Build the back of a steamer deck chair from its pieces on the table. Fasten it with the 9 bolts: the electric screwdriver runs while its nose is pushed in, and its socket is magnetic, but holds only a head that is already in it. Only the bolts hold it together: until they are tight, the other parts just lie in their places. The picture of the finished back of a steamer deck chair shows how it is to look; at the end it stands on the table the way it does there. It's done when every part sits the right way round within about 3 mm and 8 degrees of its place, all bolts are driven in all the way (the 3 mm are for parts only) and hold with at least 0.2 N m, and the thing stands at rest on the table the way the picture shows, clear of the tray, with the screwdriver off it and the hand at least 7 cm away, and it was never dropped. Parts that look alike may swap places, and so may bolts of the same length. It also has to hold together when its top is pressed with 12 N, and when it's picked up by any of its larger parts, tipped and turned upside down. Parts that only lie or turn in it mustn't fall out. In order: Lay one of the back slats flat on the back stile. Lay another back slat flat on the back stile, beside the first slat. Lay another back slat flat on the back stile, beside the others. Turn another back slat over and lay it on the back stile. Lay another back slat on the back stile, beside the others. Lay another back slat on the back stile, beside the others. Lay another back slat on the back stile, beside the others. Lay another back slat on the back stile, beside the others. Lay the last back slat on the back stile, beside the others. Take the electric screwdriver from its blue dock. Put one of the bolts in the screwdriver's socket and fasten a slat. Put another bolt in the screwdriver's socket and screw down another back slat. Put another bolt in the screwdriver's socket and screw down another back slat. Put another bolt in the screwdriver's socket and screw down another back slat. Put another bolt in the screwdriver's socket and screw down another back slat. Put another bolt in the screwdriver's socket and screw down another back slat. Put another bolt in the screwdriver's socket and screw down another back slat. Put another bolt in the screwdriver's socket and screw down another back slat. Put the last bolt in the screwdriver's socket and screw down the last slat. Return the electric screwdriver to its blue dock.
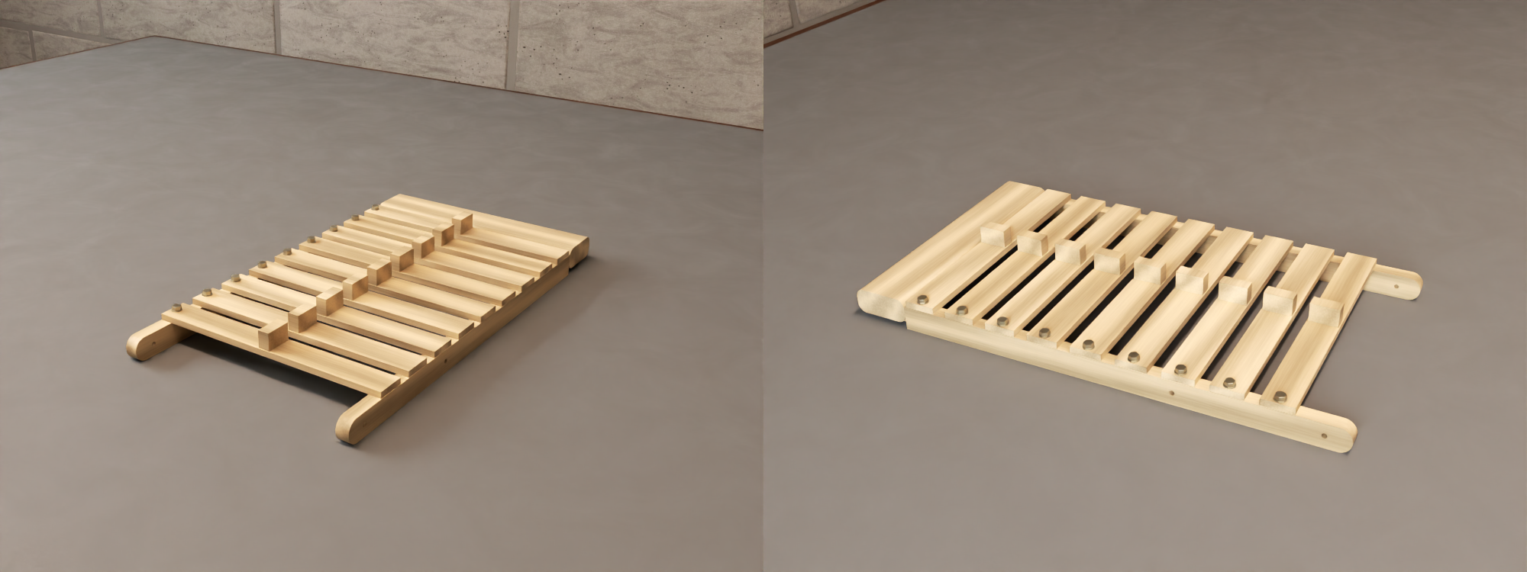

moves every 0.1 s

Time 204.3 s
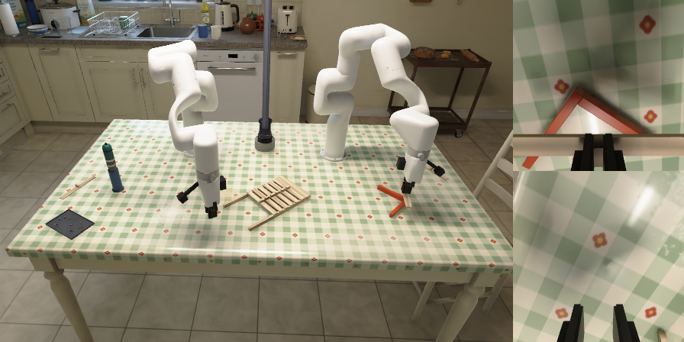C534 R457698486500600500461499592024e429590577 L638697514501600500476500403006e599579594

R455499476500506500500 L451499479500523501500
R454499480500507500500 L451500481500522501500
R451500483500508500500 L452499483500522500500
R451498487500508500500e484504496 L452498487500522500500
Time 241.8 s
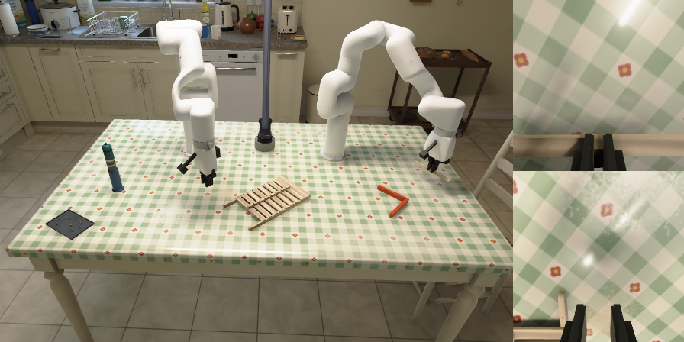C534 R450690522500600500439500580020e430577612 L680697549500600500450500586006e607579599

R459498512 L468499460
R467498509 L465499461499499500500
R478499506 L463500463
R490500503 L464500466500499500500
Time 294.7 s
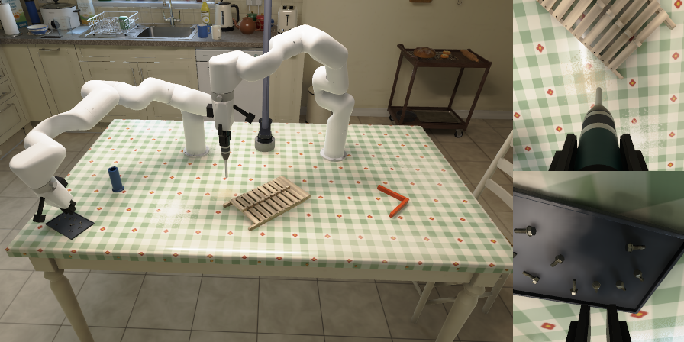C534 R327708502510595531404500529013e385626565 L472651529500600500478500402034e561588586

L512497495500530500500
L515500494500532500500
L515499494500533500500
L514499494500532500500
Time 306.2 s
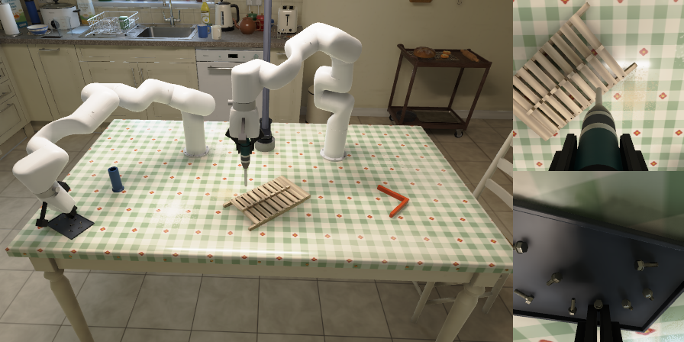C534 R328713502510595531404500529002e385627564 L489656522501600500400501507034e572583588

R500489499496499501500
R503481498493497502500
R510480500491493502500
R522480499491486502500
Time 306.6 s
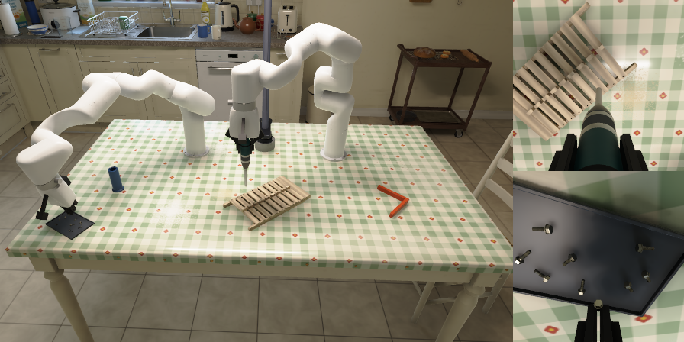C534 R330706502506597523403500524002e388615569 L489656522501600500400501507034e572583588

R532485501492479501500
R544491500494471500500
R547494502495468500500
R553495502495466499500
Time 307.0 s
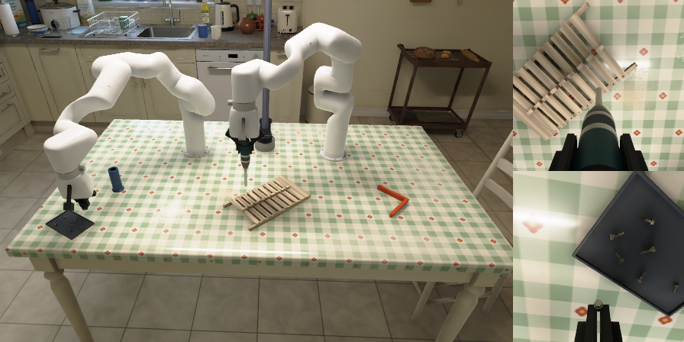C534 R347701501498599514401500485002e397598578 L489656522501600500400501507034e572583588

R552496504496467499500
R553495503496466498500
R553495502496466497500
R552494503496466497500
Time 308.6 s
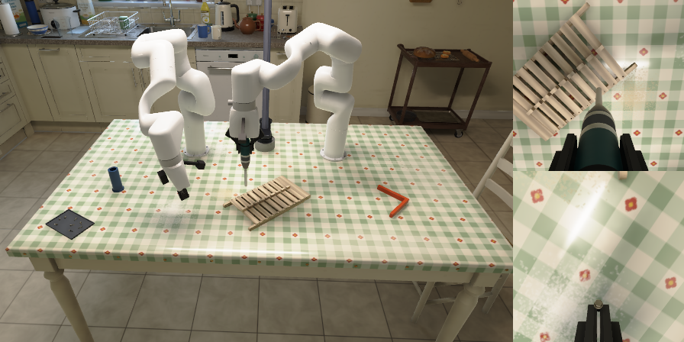C534 R436694504516598510554500416002e416583591 L489656522501600500400501507034e572583588

R552504505515481481500
R550504504519484479500
R551505504522485479500
R549507504524486480500
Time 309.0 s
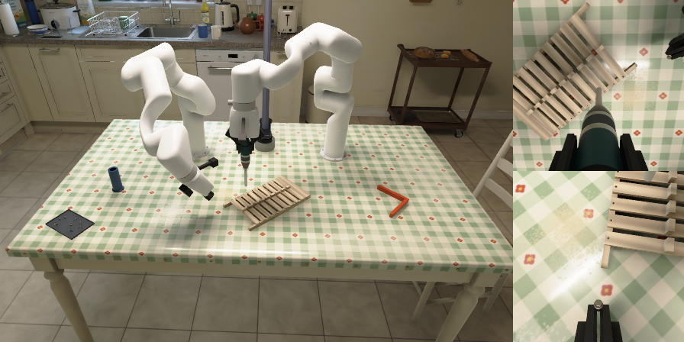C534 R458695506537584540574500433002e408597573 L489656522501600500400501507034e572583588

R550507505525486481500
R545508508523488484500
R539508510519490488500
R529510513513494493500
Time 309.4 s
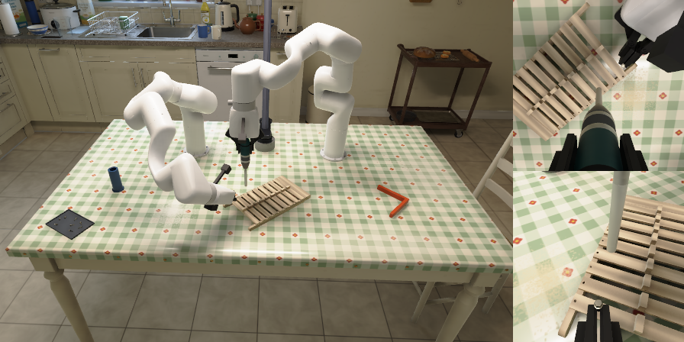C534 R477698508544557569585499447002e411620554 L489656522501600500400501507034e572583588

R522512516509496496500
R515512516
R509511514 L500499500
R505508511
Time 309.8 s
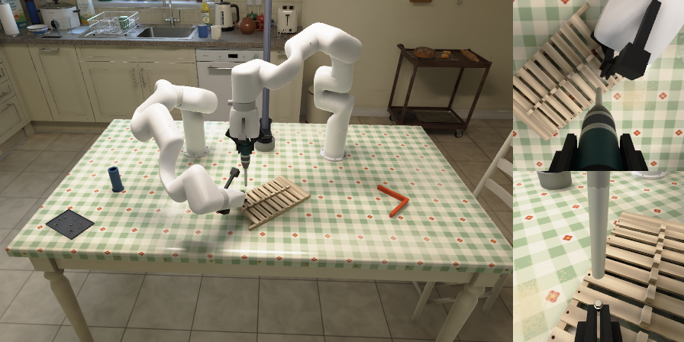C534 R485702515543550575587500450002e413625552 L489656522501600500400501507034e572583588

R502505507
R501502503
hold
hold
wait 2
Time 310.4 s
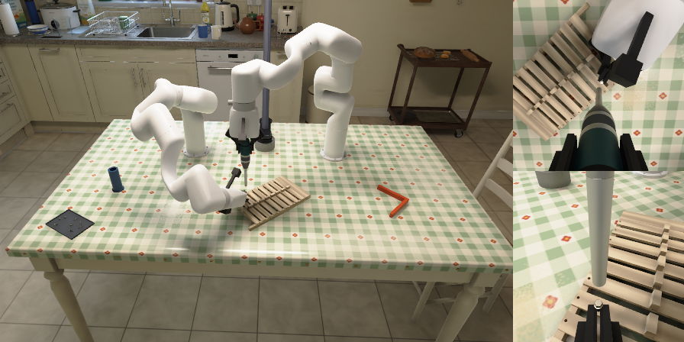C534 R486704517543550575587500450002e413624552 L489656522501600500400501507034e572583588

hold
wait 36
L499501498
L497503495
L496505494
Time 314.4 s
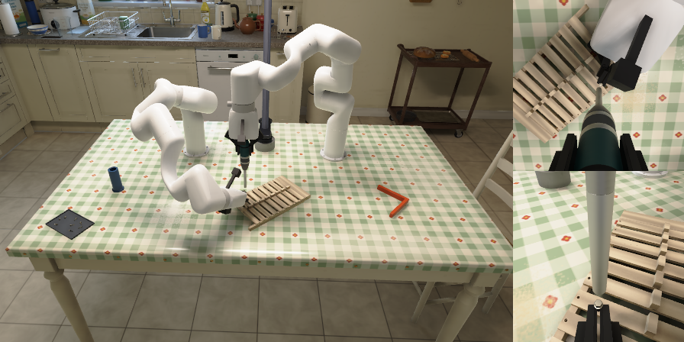C534 R486704517543550575587500450002e413624552 L488657521501600500400501507034e572584587

L497504496
L498503498
R500499500 L500503499
L500504500
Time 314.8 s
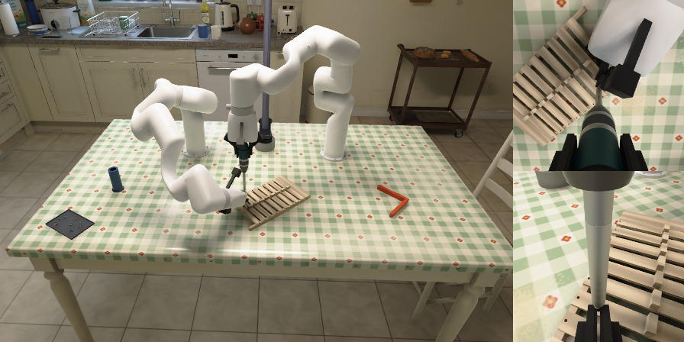C534 R486704517543550575587500450002e413624552 L488659520501600500400501507034e571585586

L500503500
L500502500
hold
hold
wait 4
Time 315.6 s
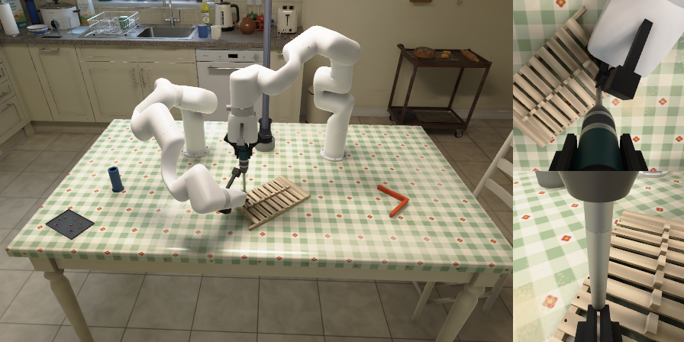C534 R486704517543550575587500450002e413624552 L488660520501600500400501507034e571585586

L500500500500494500500
L500499501500477500500
L501499501500461500500
L500499501500454500500
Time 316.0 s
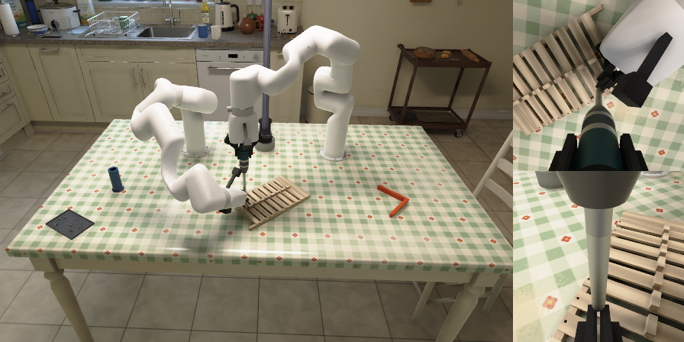C534 R486703517543550575587500450002e413624552 L488660520501600500403501476034e571584586

L500499500500453500500
L500499501500453500500
L500499501500453500500
L500498500500465500500
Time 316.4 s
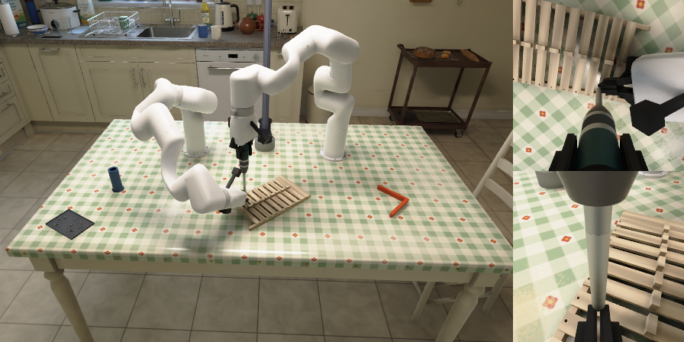C534 R486704517543550575587500450002e413624552 L488660520501600500442500419034e570584587

L500498500500493500500
L500499500500511500500
L500499500500511500500
hold
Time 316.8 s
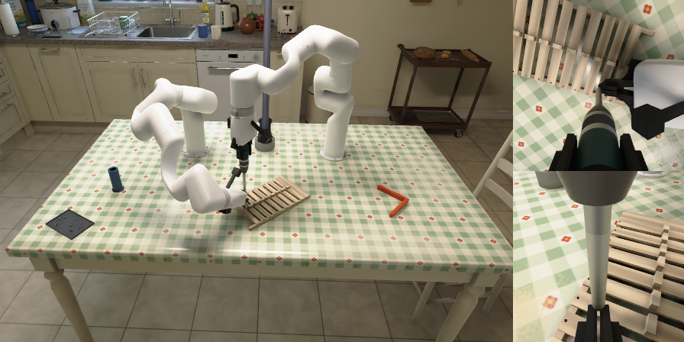C534 R486703517543550575587500450002e413624552 L488660520501600500442500419034e570584587

hold
hold
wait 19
R500501500500500500505
hold
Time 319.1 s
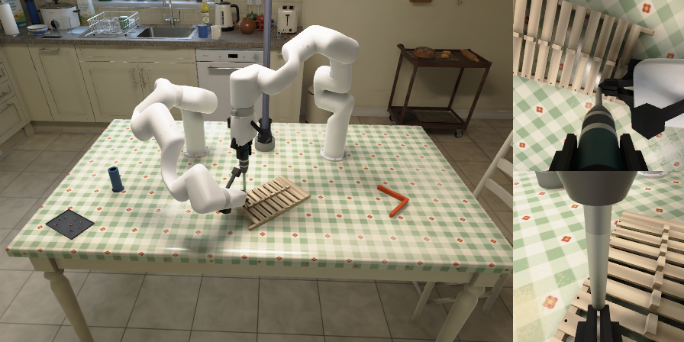C534 R486704517543550575587500450002e413624552 L488660520501600500441500419034e570584587

hold
hold
R500501500
R501504500 L500497500
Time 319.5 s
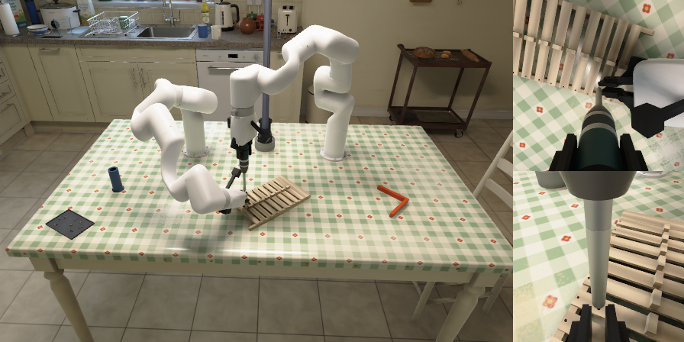C534 R486704517543550575587500450011e413624552 L488660520501600500441500419034e570584587

R501507500 L499496501
R501509500 L497496502
R501508500 L493498503
R501506500 L486500504
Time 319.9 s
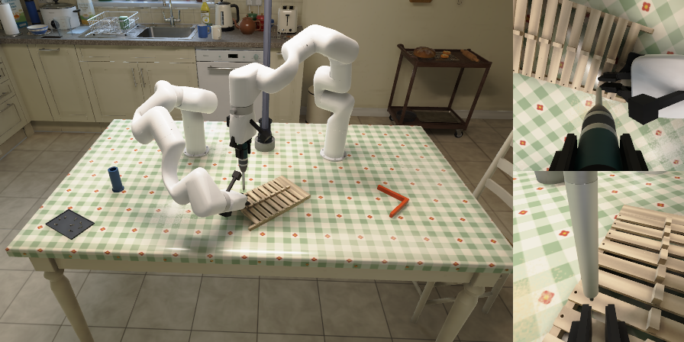C534 R486707517543550575587500450011e413626551 L487659521501600500441500419034e569584587

R501503500 L482502503
R500503500 L479505501
L481509498
R500503501 L483511498
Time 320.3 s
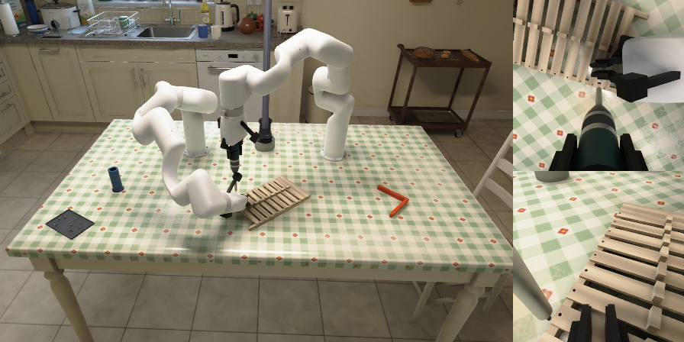C534 R486708516543550575587500450011e413627551 L479661522501600500441501419034e564588584

L488511498
L495509498
L499507499
L500505500
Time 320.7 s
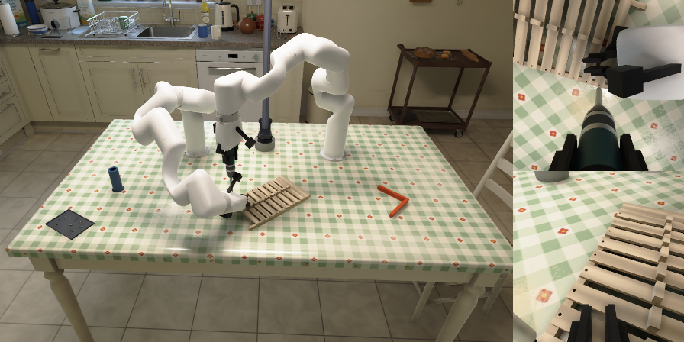C534 R486708516543550575587500450011e413627551 L475666521501600500441500419034e562590582

hold
hold
L500499500
hold
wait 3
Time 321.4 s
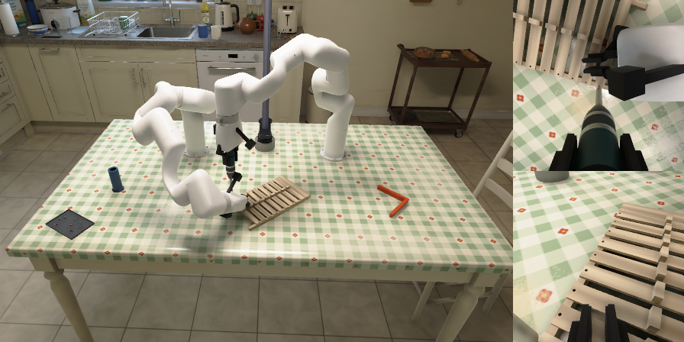C534 R486708516543550575587500450011e413627551 L475667521501600500441500419034e562590582

hold
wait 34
L501500500501500501500
L502501499
L502502498
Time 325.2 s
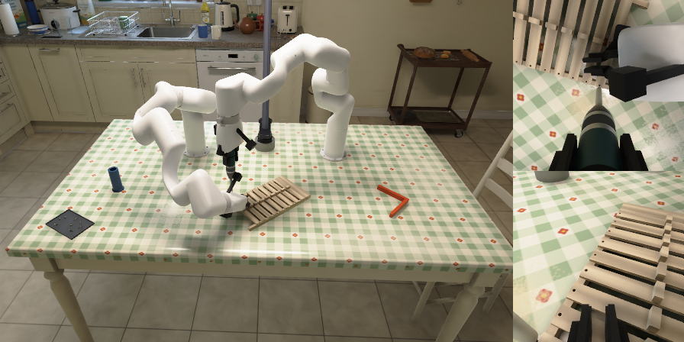C534 R486708516543550575587500450011e413627551 L476667521500600501441501419034e562590582

L501503499
L500503499
L500502499
L500501500
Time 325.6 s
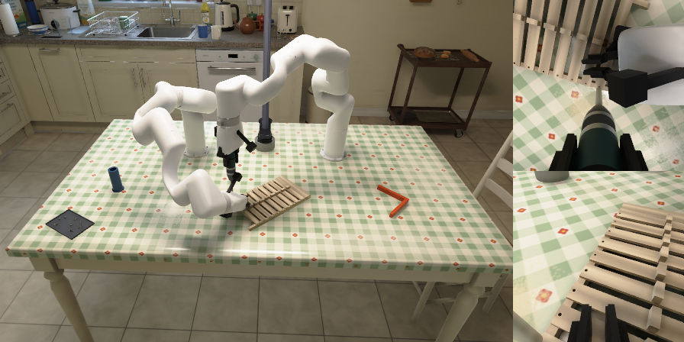C534 R486708516543550575587500450011e413627551 L476668521500600501441501419034e562590582

hold
L500501500
L500501500
L500501500
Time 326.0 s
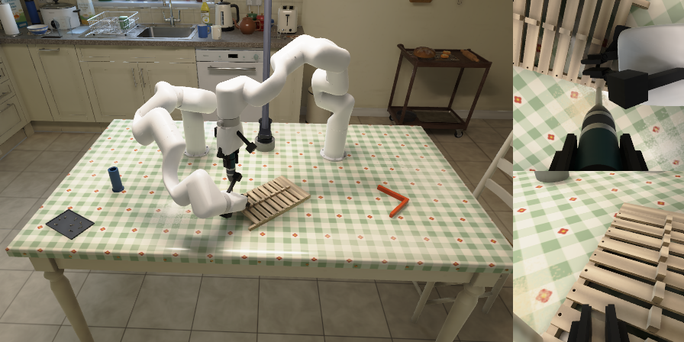C534 R486708516543550575587500450011e413627551 L476669521500600501441500419034e562590582

hold
hold
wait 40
L500500500
hold
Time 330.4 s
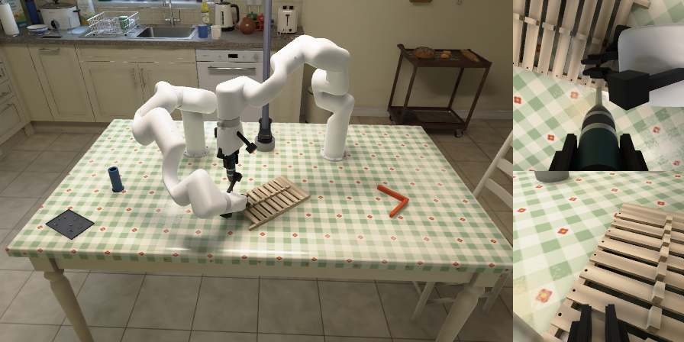C534 R486708516543550575587500450011e413627551 L476670521500600501441500419034e562590582

L500501500
L500502500
L500502500
L500502500
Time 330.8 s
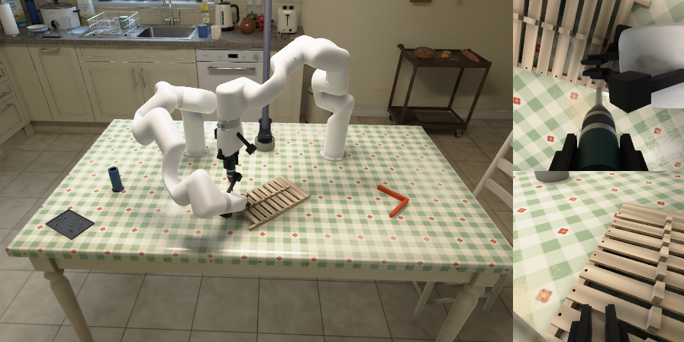C534 R486708516543550575587500450011e413627551 L476670521500600501441500419034e562590581

L500502500
hold
L501502500
L500502500
hold
L499502499
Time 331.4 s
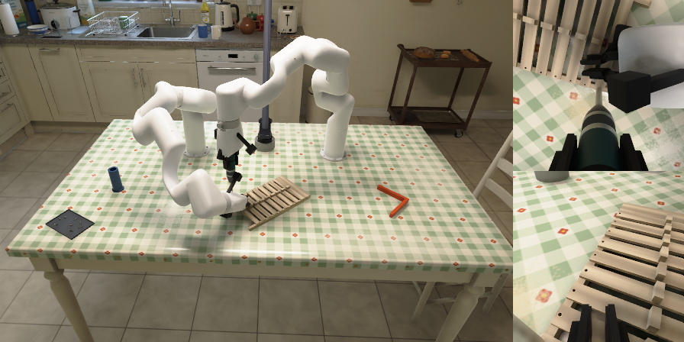C534 R486708516543550575587500450011e413627551 L476671521500600501441501419034e562590581

hold
L499502499
L499501499500500501500
hold
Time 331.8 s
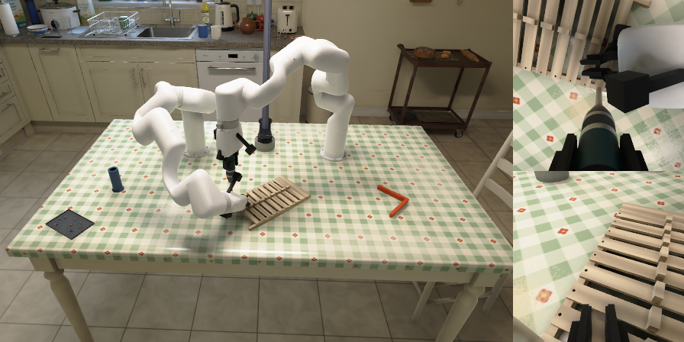C534 R486708516543550575587500450011e413627551 L476671520500600501441501419034e561591581

L499501499
L499501500
L500500501
L501500501
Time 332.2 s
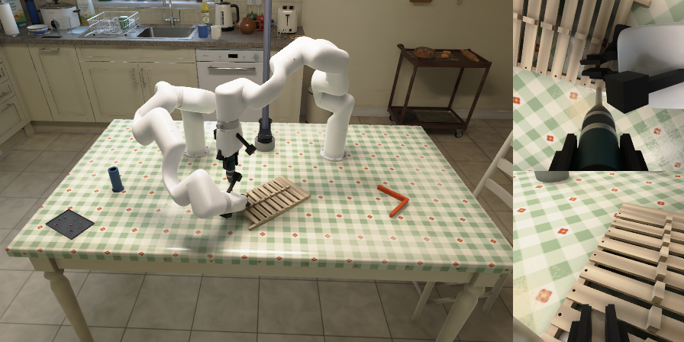C534 R486708516543550575587500450011e413627551 L476671520500600501441501419034e561591581

hold
hold
hold
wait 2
Le497499505
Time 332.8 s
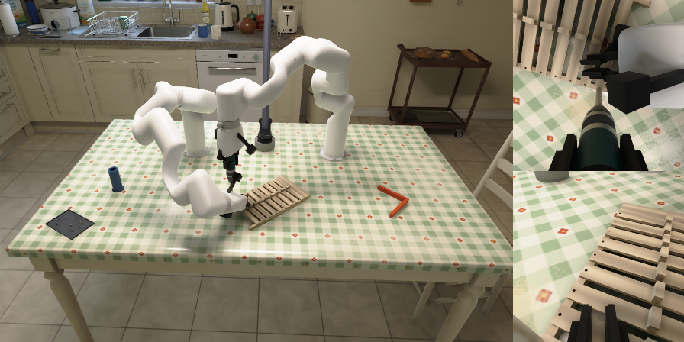C534 R486708516543550575587500450011e413627551 L476671520500600501441501419034e562590581

hold
hold
hold
hold
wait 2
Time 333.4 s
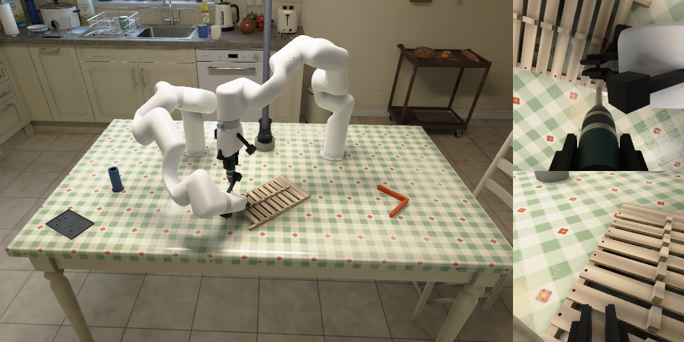C534 R486708516543550575587500450011e413627551 L476671520500600501441501419034e561590582

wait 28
L500502500
L500503500
L500504500
L500504501
L500504501
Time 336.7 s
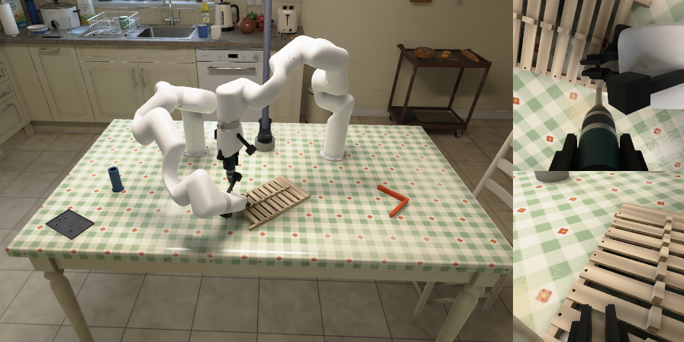C534 R486708516543550575587500450011e413627551 L476671520500600501441501419034e561590582

L500504501
L500505500
hold
hold
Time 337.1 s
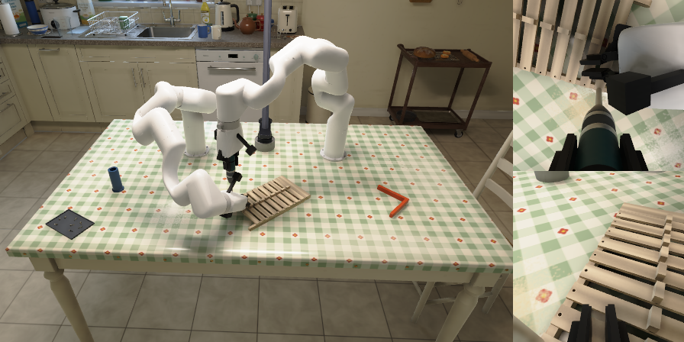C534 R486708516543550575587500450011e413627551 L476671520500600501441501419034e560590582

hold
L500505501
hold
hold
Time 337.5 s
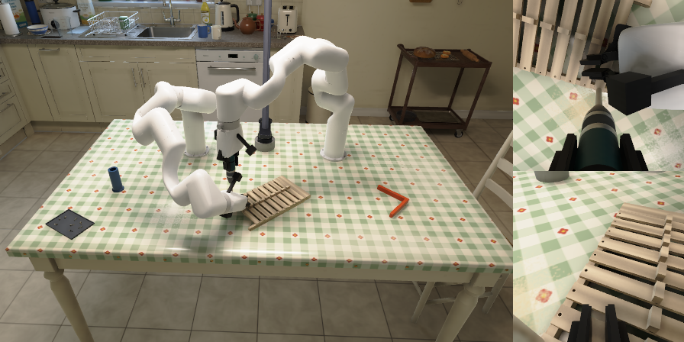C534 R486708516543550575587500450011e413627551 L476671520500600501441501419034e560590582

hold
L500505500
hold
hold
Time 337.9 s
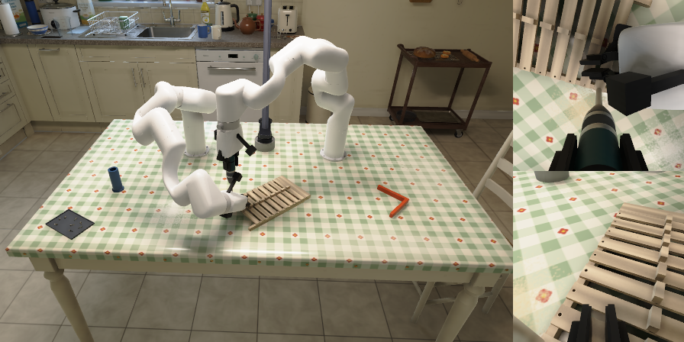C534 R486708516543550575587500450011e413627551 L476672520500600501441501419034e560590582

hold
hold
L500505501
hold
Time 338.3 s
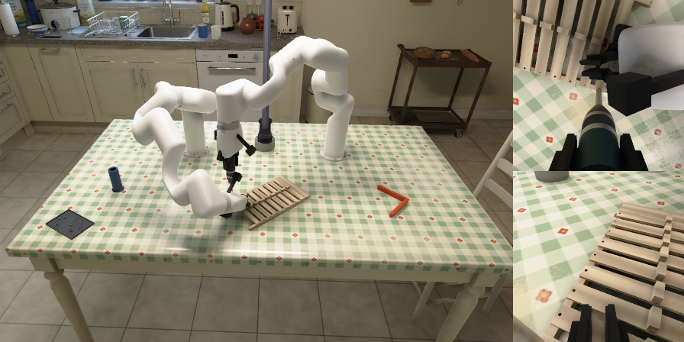C534 R486708516543550575587500450011e413627551 L476672520500600501441501419034e560590582

hold
hold
L500505500
hold
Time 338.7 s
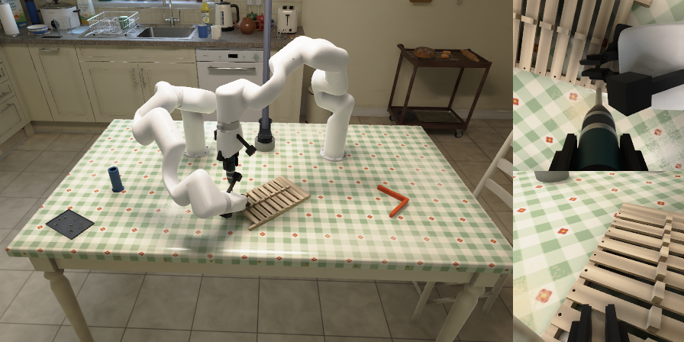C534 R486708516543550575587500450011e413627551 L476672520500600501441501419034e560590582

hold
hold
L501505501
hold
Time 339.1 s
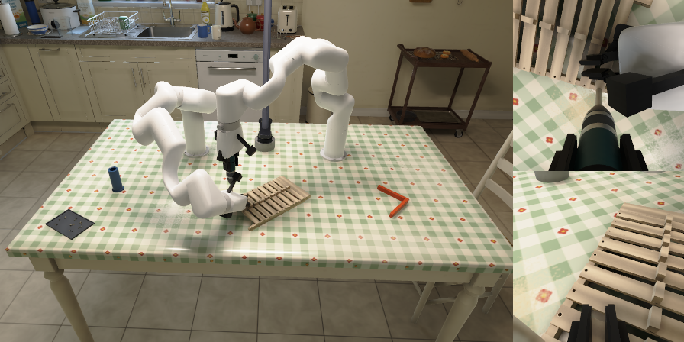C534 R486708516543550575587500450011e413627551 L476672520500600501441501419034e560590582

hold
L500505500
hold
hold
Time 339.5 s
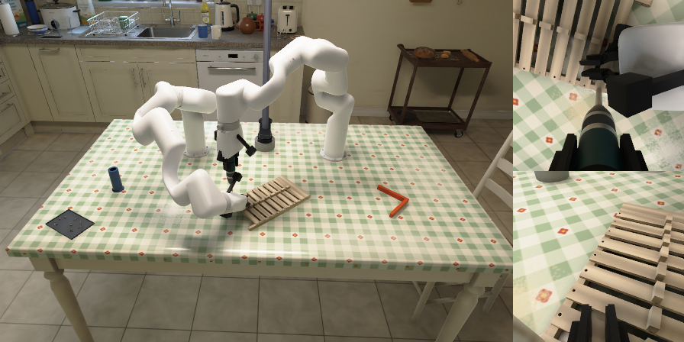C534 R486708516543550575587500450011e413627551 L476672520500600501441501419034e560590582

hold
L500505501
hold
hold
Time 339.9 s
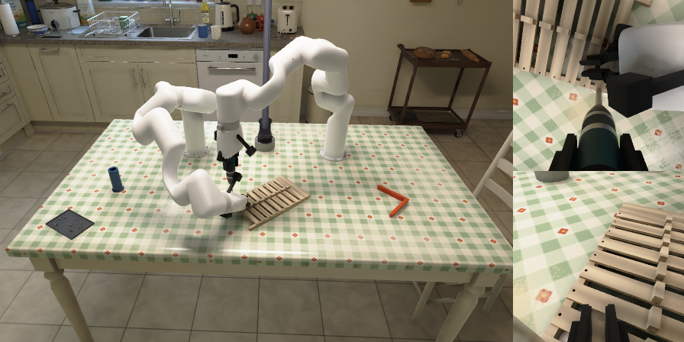C534 R486708516543550575587500450011e413627551 L476672520500600501441501419034e560590582

hold
L500505500
hold
hold
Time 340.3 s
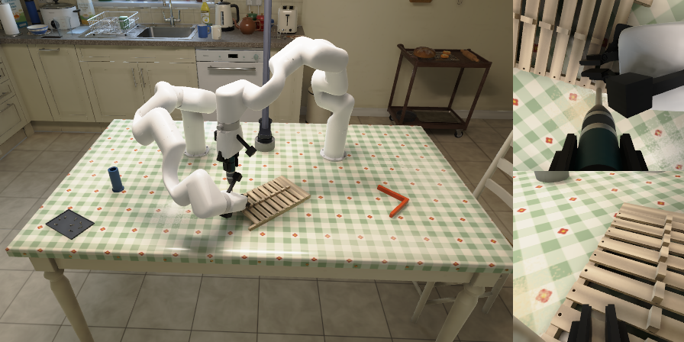C534 R486708516543550575587500450011e413627551 L476672520500600501441501419034e560591582

L501505501
hold
hold
hold
